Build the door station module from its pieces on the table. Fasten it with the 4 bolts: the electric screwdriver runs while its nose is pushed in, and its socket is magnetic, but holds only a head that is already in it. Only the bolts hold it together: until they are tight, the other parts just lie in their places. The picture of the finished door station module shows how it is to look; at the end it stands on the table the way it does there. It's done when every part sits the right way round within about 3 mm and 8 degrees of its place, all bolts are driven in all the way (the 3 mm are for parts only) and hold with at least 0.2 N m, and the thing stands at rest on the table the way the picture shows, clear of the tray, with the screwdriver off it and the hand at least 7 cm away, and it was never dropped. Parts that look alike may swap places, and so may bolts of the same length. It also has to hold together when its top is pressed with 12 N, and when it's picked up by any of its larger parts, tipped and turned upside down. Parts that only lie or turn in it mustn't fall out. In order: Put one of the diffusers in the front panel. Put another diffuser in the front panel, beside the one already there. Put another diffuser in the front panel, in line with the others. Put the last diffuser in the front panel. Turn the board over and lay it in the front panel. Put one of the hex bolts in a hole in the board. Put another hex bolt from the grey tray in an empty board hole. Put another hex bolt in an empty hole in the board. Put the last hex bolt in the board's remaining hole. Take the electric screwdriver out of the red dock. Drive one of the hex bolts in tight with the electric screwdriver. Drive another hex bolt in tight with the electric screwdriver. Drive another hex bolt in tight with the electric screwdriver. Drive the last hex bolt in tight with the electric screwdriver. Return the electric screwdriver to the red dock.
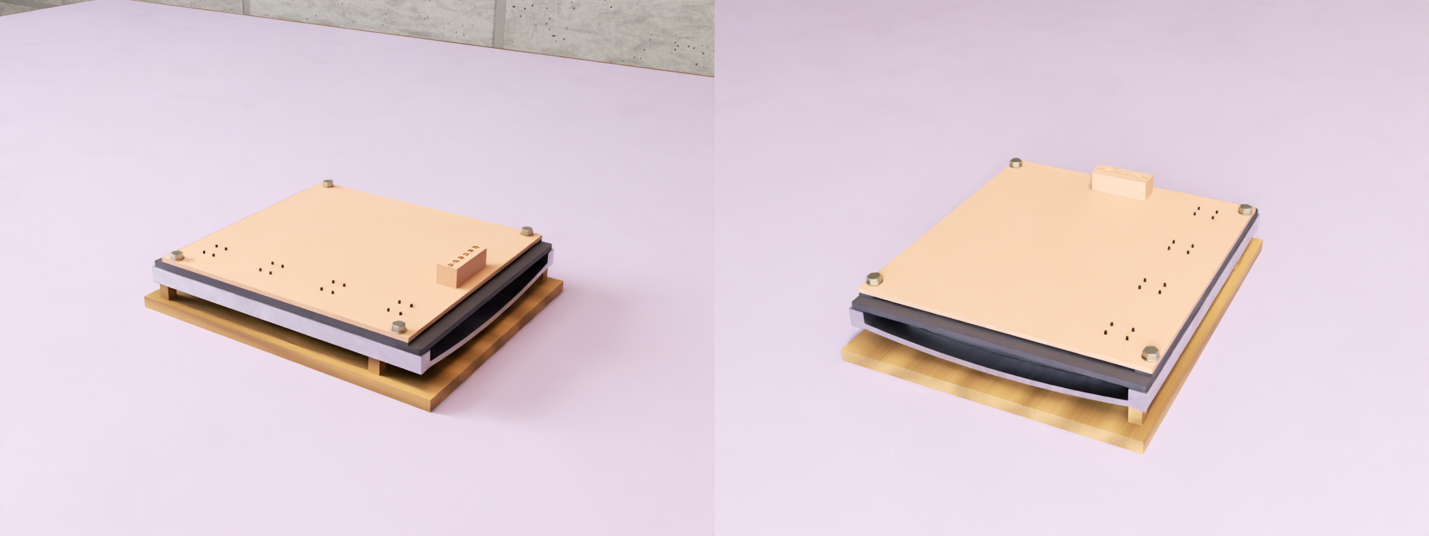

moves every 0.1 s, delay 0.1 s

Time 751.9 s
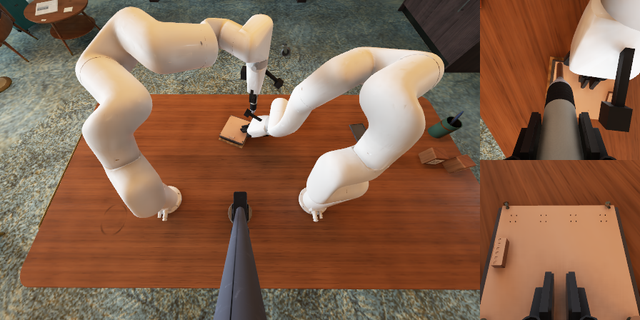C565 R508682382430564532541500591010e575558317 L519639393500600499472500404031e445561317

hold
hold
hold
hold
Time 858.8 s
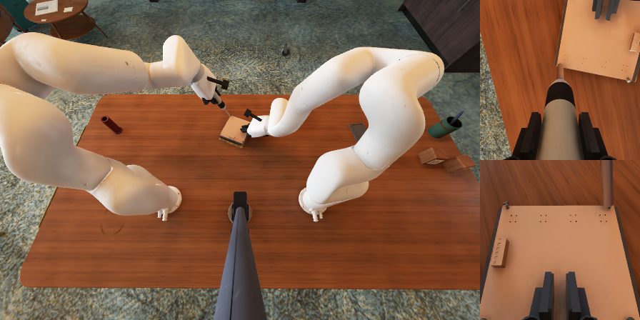C565 R508682382430564532541500591010e575558317 L476645398532593518477526406031e418553296

hold
hold
hold
hold
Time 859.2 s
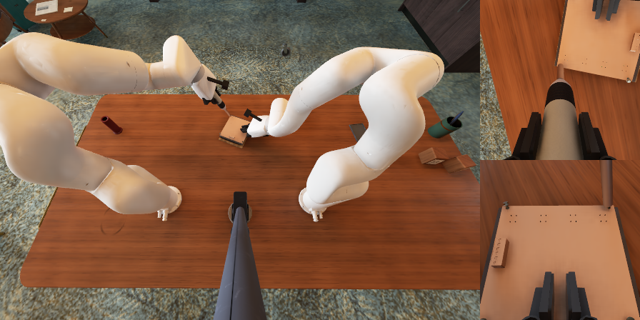C565 R508682382430564532541500591010e575558317 L476645398532593518477527406031e419553295

hold
hold
L500504499
hold
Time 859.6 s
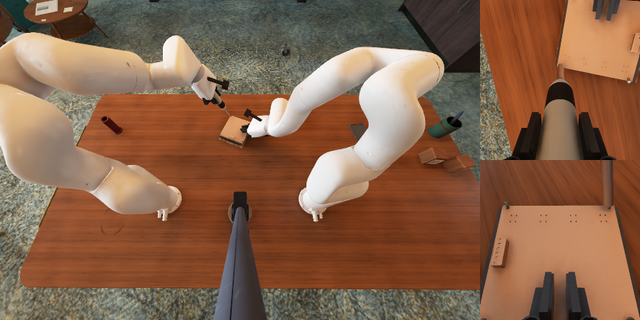C565 R508682382430564532541500591010e575558317 L476645398532593519477527406031e419553295

hold
hold
hold
hold
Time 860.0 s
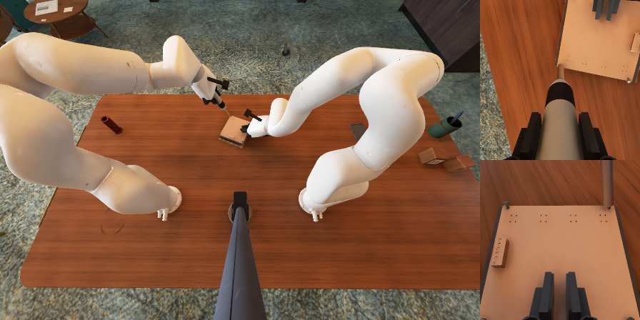C565 R508682382430564532541500591010e575558317 L476645398532593519477527406031e419553295

hold
hold
hold
hold
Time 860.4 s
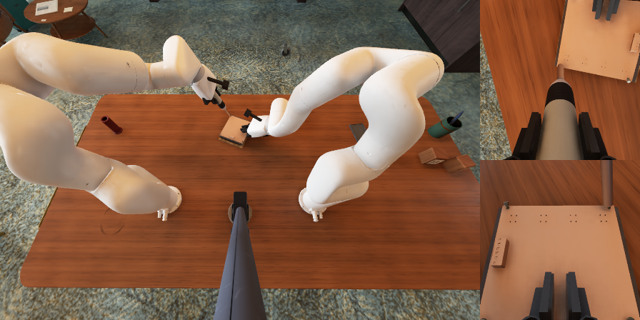C565 R508682382430564532541500591010e575558317 L476645398532593519477527406031e419553295

hold
hold
hold
hold
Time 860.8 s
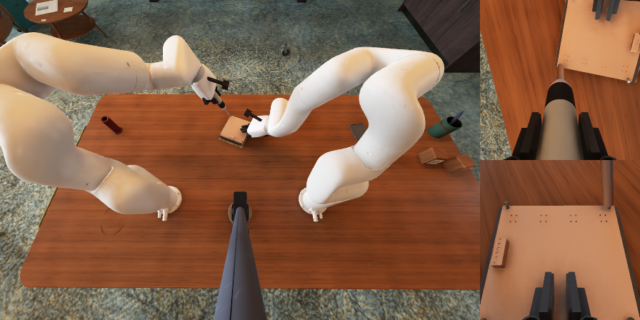C565 R508682382430564532541500591010e575558317 L476645398532593518477527406031e419553295

hold
hold
hold
hold
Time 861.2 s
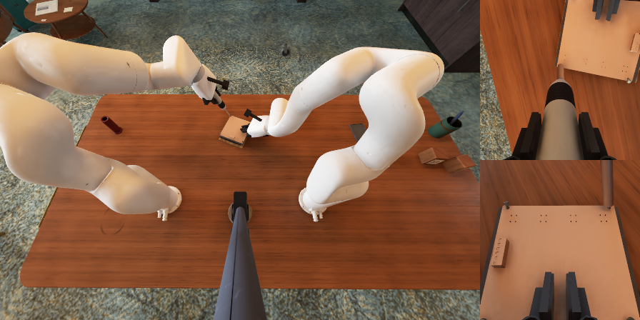C565 R508682382430564532541500591010e575558317 L476645398532593519477527406031e419553295

hold
hold
hold
hold
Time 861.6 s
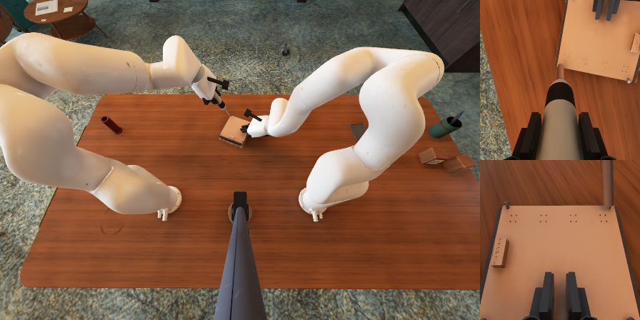C565 R508682382430564532541500591010e575558317 L476645398532593519477527406031e419553295

hold
hold
hold
hold
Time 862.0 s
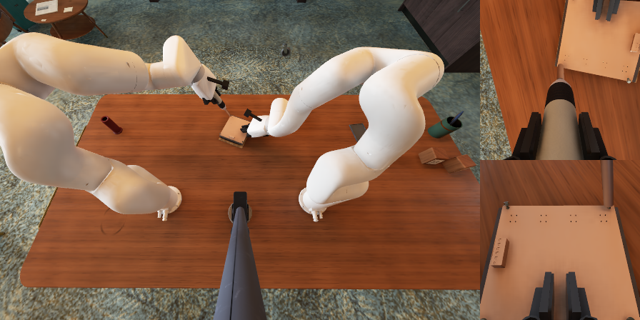C565 R508682382430564532541500591010e575558317 L476645398532593519477527406031e419553295

hold
hold
hold
hold
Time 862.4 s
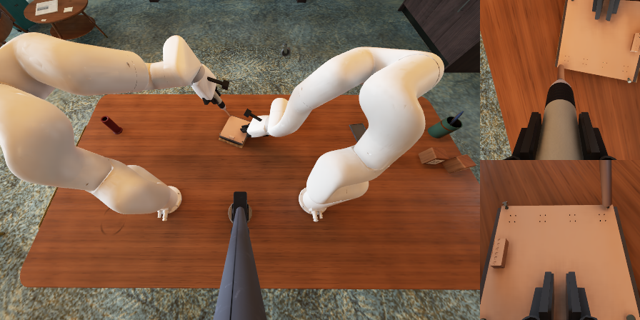C565 R508682382430564532541500591010e575558317 L476645398532593518477527406031e419553295

hold
hold
hold
hold
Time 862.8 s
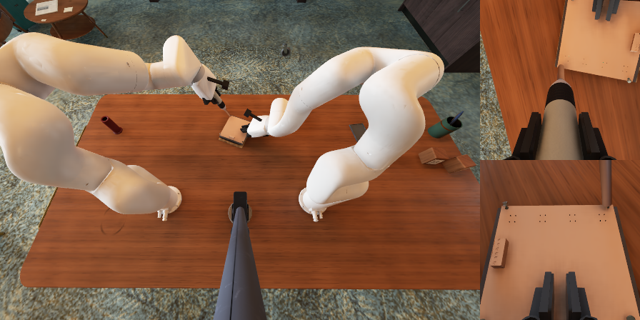C565 R508682382430564532541500591010e575558317 L476645398532593518477527406031e419553295

hold
hold
hold
hold
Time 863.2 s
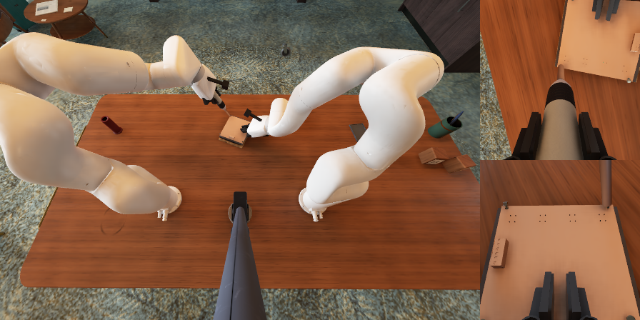C565 R508682382430564532541500591010e575558317 L476645398532593518477527406031e419553295

hold
hold
hold
hold
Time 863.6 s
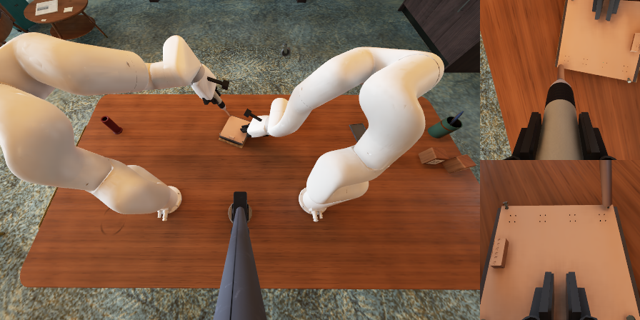C565 R508682382430564532541500591010e575558317 L476645398532593518477527406031e419553295

hold
hold
hold
hold
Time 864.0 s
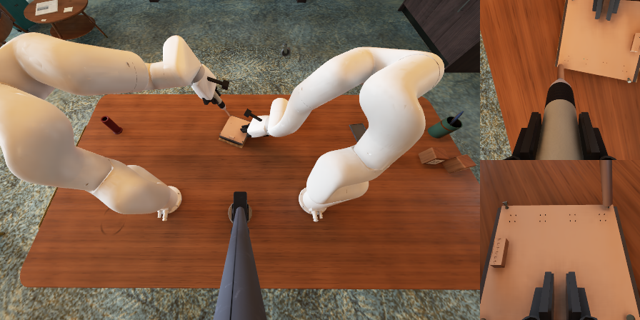C565 R509682382430564532541500591010e575558317 L476645398532593519477527406031e419553295

hold
hold
hold
hold
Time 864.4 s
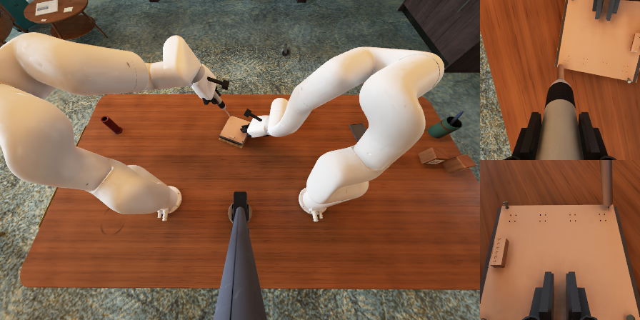C565 R509682382430564532541500591010e575558317 L476645398532593519477527406031e419553295

hold
hold
hold
hold
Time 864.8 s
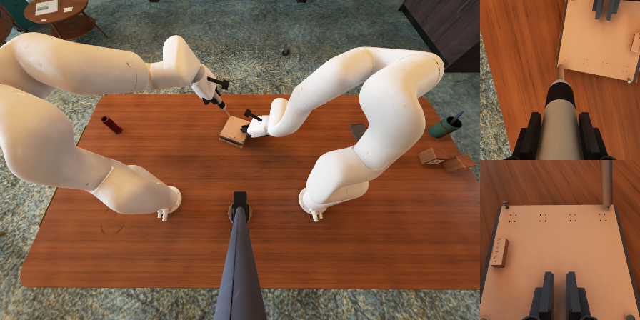C565 R509682382430564532541500591010e575558317 L476645398532593518477527406031e419553295

hold
hold
hold
hold
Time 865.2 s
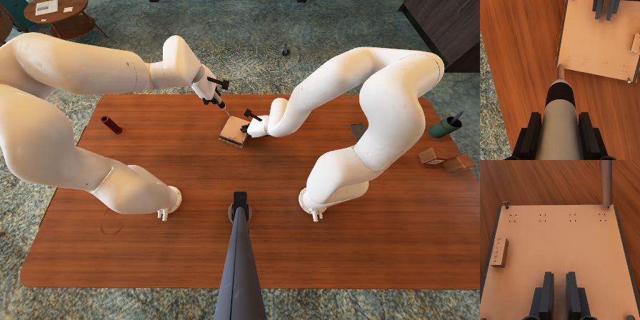C565 R509682382430564532541500591010e575558317 L476645398532593519477527406031e419553295

hold
L500503499
L500502499
L500501499
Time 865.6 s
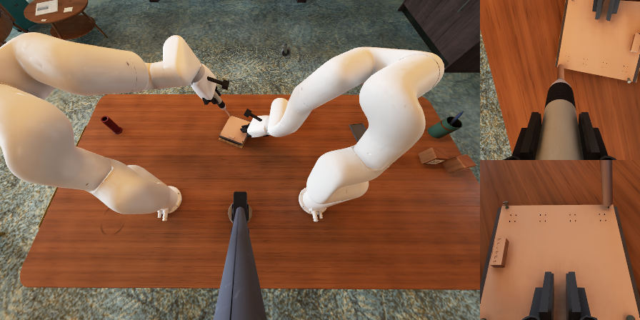C565 R509682382430564532541500591010e575558317 L476644398532593519477527406031e419553295

L499500499
hold
L500499500
L506496503497500504500
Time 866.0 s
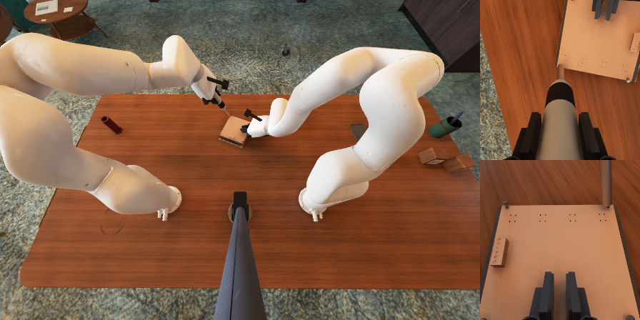C565 R509682382430564532541500591010e575558317 L476644397532593519477527406031e419553295

L513494508495500508500
L517495510493500511500
L518496511493500511500
L519497511494500511500
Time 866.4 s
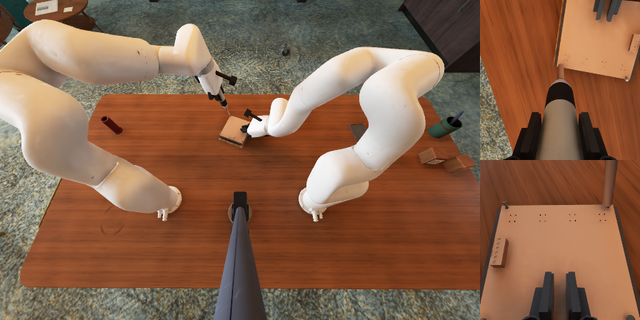C565 R509682382430564532541500591010e575558317 L481642401520597511475516405031e423553301

L519499510494500510500
L518500511494500510500
L518500511494501510500
L513501507496501506500
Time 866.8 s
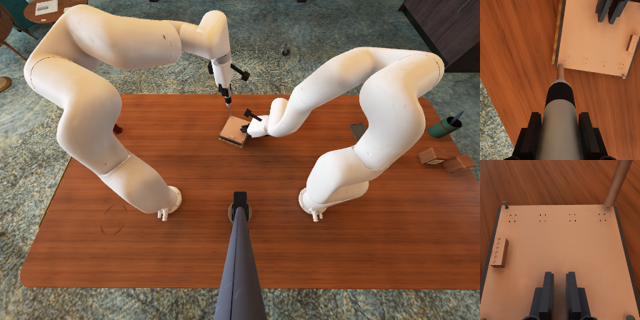C565 R509682382430564532541500591010e575558317 L489641405503600502473502404031e433557313

L505501503499500502500
hold
L500500500
hold
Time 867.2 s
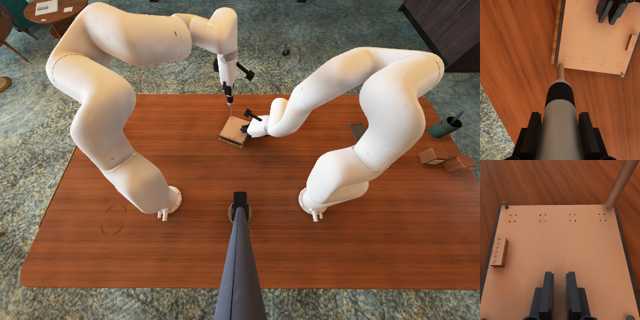C565 R509682382430564532541500591010e575558317 L492641407499600499472499404031e437559318

hold
Le496500502
hold
hold
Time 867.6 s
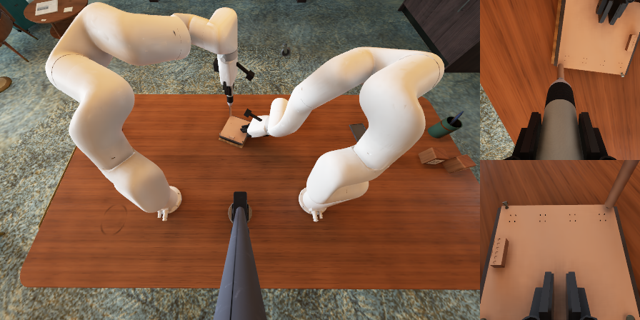C565 R509682382430564532541500591010e575558317 L492641407499600499473499404031e436559318

hold
hold
hold
hold
hold
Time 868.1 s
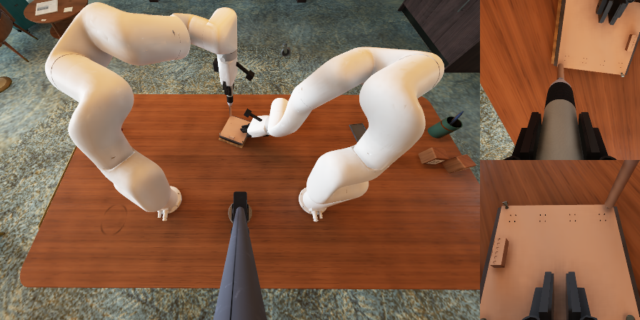C565 R509682382430564532541500591010e575558317 L491641407499600499472499404031e436559319

hold
hold
hold
hold
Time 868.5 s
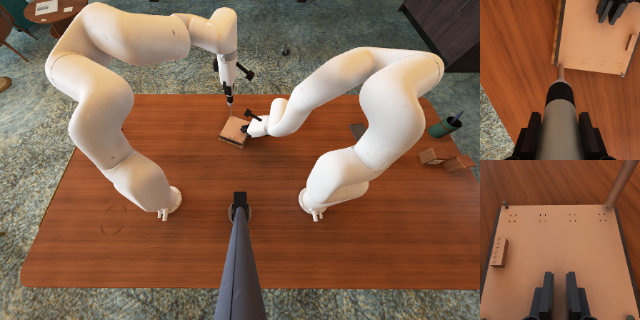C565 R509682382430564532541500591010e575558317 L491641407499600499472499404031e436559318

hold
hold
hold
hold
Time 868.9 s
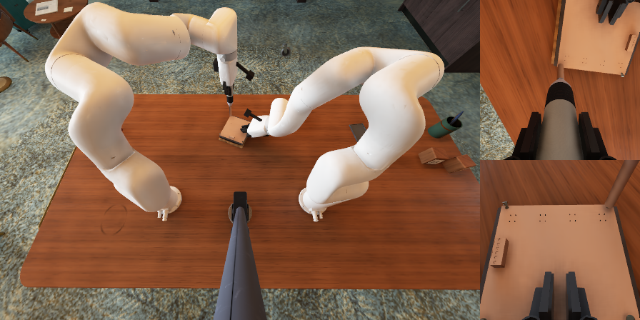C565 R509682382430564532541500591010e575558317 L491641407499600499472499404031e436559319

hold
hold
hold
hold
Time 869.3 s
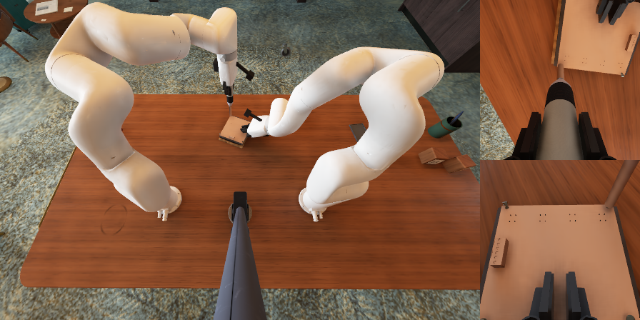C565 R509682382430564532541500591010e575558317 L491641407499600499472499404031e436559319

hold
hold
hold
hold
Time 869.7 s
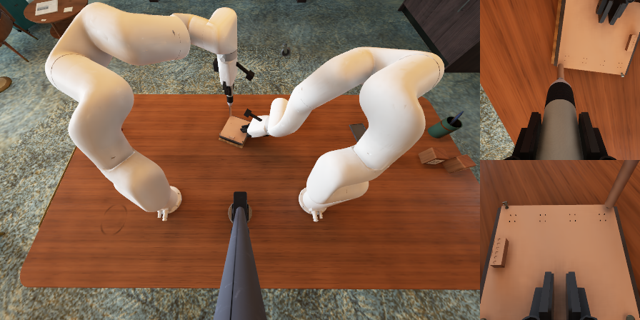C565 R509682382430564532541500591010e575558317 L491641407499600499472499404031e436559319

hold
hold
hold
hold
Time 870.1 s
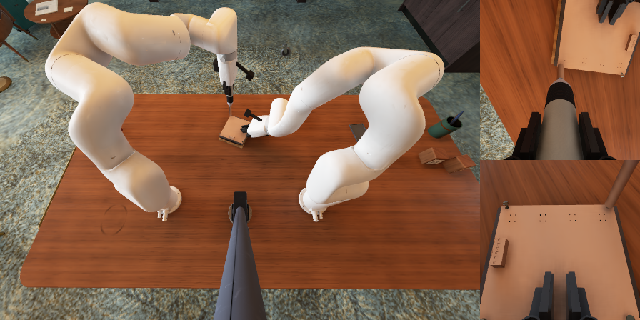C565 R509682382430564532541500591010e575558317 L491641407499600499472499404031e436559319

hold
hold
hold
hold
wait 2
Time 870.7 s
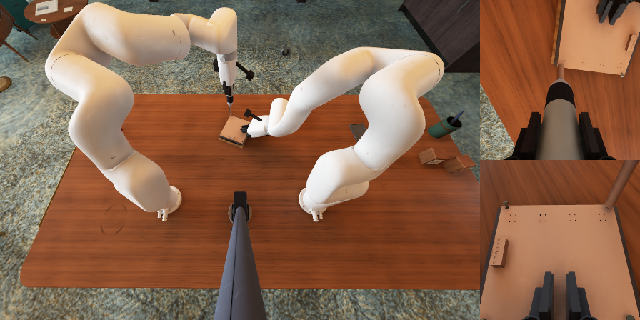C565 R509682382430564532541500591010e575558317 L491641407499600499472499404031e436559318

hold
hold
hold
hold
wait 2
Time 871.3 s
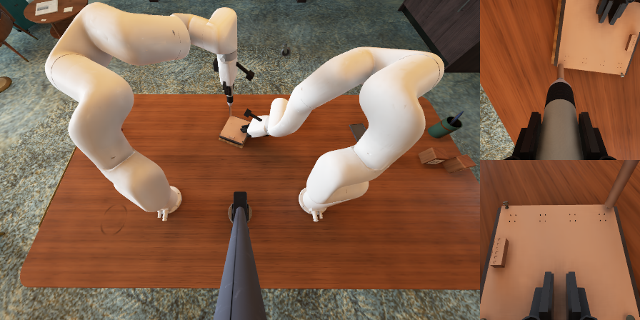C565 R509682382430564532541500591010e575558317 L491641407499600499472499404031e436559318

hold
hold
hold
hold
hold
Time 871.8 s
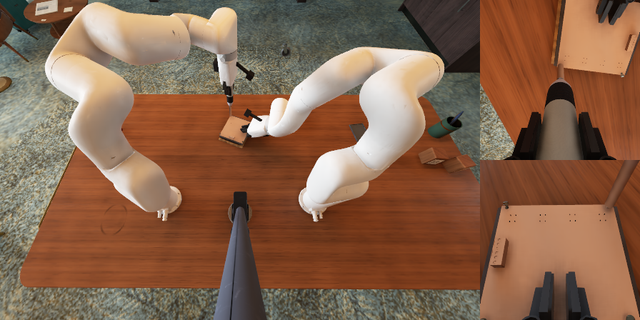C565 R509682382430564532541500591010e575558317 L491641407499600499472499404031e436559318

hold
hold
hold
hold
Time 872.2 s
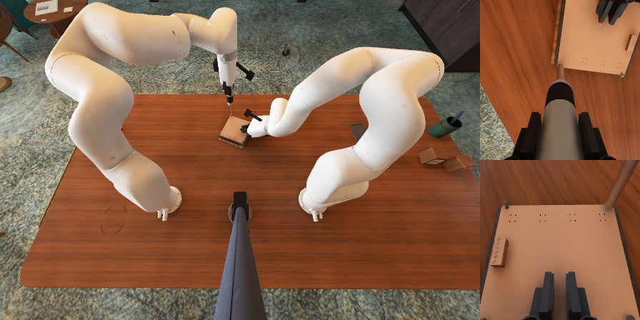C565 R509682382430564532541500591010e575558317 L491641407499600499472499404031e436559318

hold
hold
hold
hold
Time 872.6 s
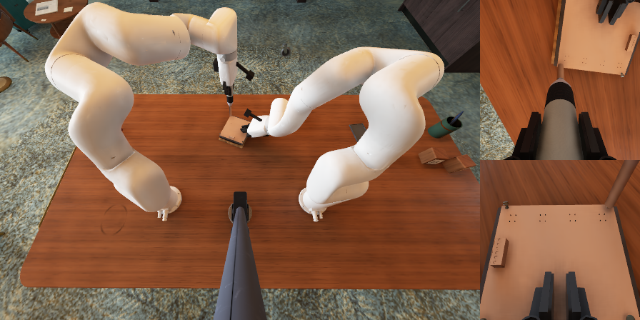C565 R509682382430564532541500591010e575558317 L491641407499600499472499404031e436559318

hold
hold
hold
hold
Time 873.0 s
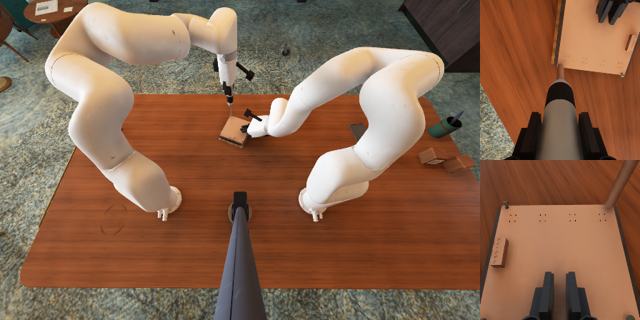C565 R509682382430564532541500591010e575558317 L491641407499600499472499404031e436559318

hold
hold
hold
hold
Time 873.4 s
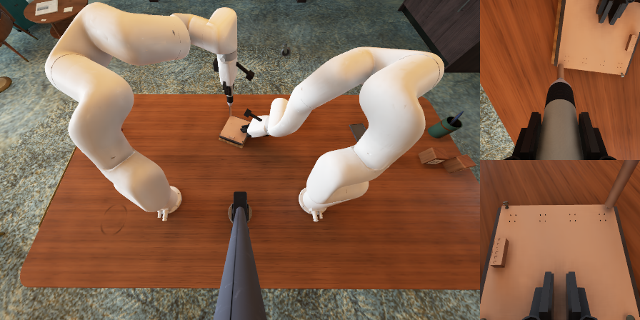C565 R509682382430564532541500591010e575558317 L491641407499600499472499404031e436559318

hold
hold
hold
hold
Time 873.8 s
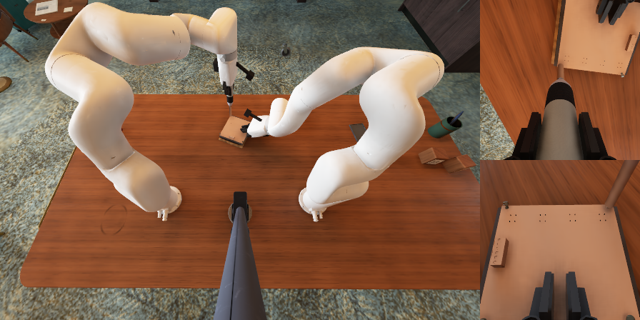C565 R509682382430564532541500591010e575558317 L491641407499600499472499404031e436559318

hold
hold
hold
hold
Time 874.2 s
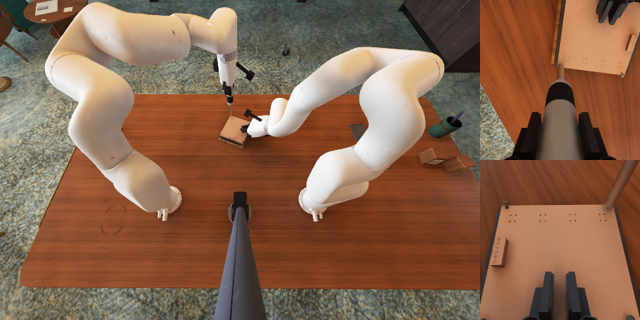C565 R509682382430564532541500591010e575558317 L491641407499600499472499404031e436559318

hold
hold
hold
hold
hold
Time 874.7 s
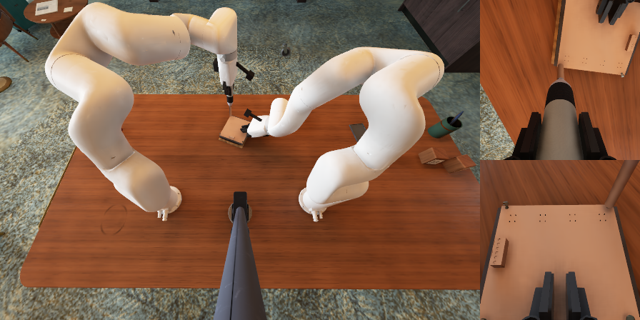C565 R509682382430564532541500591010e575558317 L491641407499600499472499404031e436559318

hold
hold
hold
hold
hold
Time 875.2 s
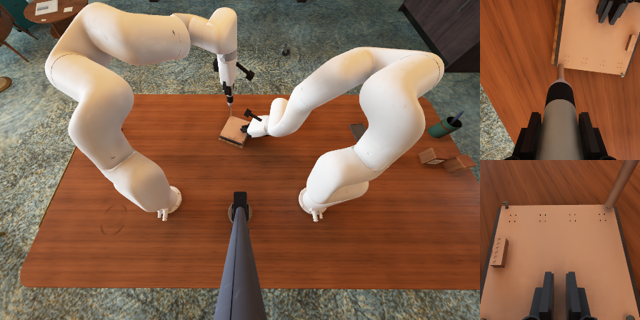C565 R509682382430564532541500591010e575558317 L491641407499600499472499404031e436559318

hold
hold
hold
hold
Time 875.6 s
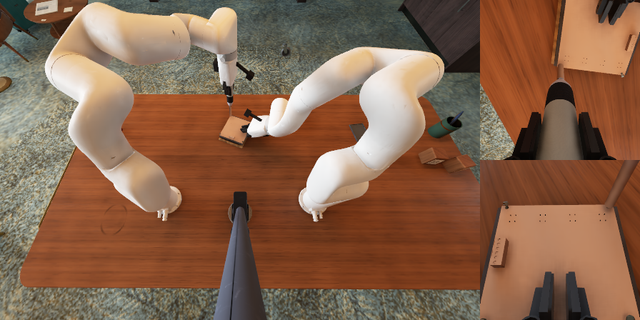C565 R509682382430564532541500591010e575558317 L491641407499600499472499404031e436559318

hold
hold
hold
hold
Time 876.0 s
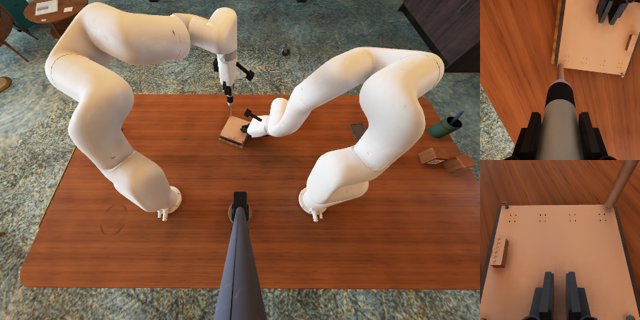C565 R509682382430564532541500591010e575558317 L491641407499600499472499404031e436559318

hold
hold
hold
hold
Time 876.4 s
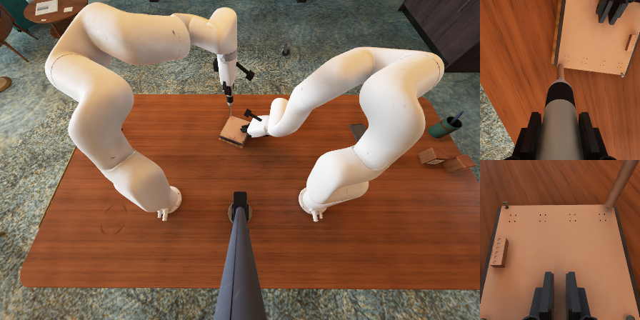C565 R509682382430564532541500591010e575558317 L491641407499600499472499404031e436559318

hold
hold
hold
hold
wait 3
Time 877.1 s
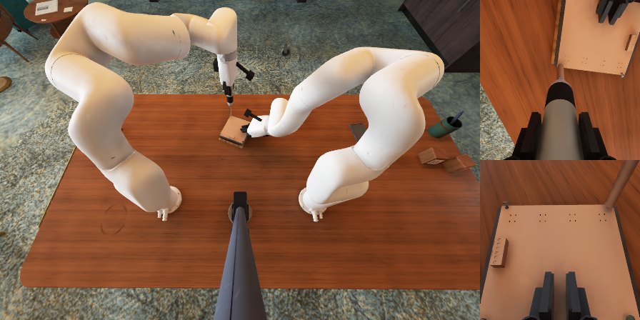C565 R509682382430564532541500591010e575558317 L491641407499600499472499404031e436559318

hold
hold
hold
hold
L500501500
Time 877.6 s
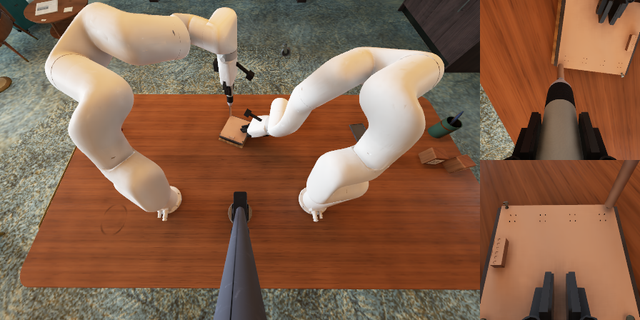C565 R509682382430564532541500591010e575558317 L491641407499600499472499404031e436559318

L500503500
L499504499
L499505499
hold
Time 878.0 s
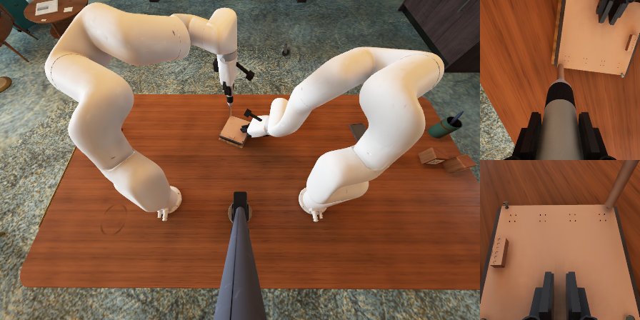C565 R509682382430564532541500591010e575558317 L491641406499600499472499404031e436559318

L500505500
L500505500
L500506500
hold
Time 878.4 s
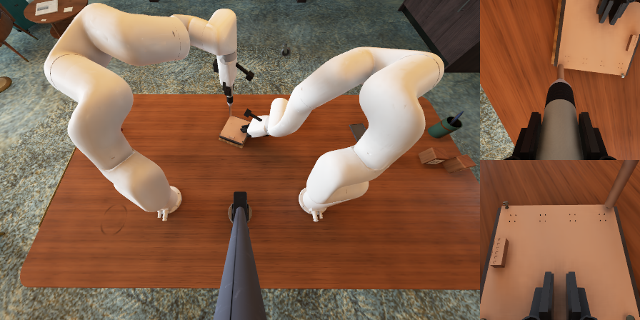C565 R509682382430564532541500591010e575558317 L491642406499600499472499404031e436559318

hold
hold
L500506499
hold
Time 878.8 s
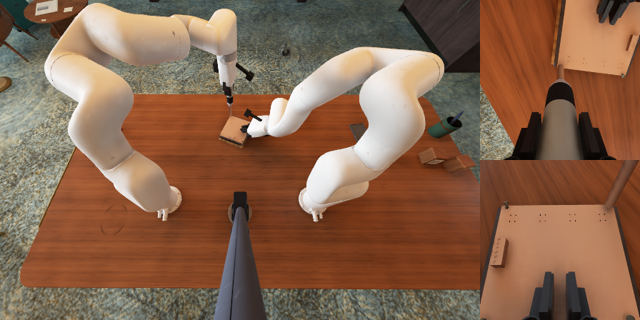C565 R509682382430564532541500591010e575558317 L491642407499600499472499404031e436559318

hold
hold
hold
L499506499
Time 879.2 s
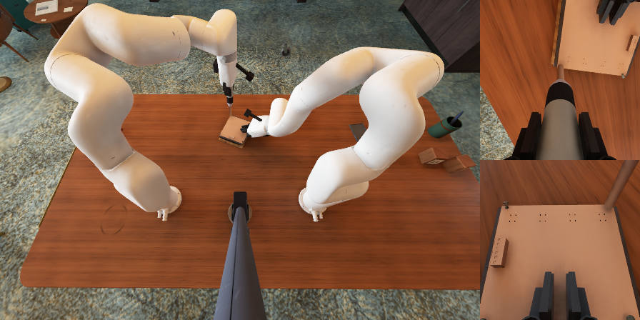C565 R509682382430564532541500591010e575558317 L491642406499600499473499404031e436559318

hold
hold
L500506500
hold
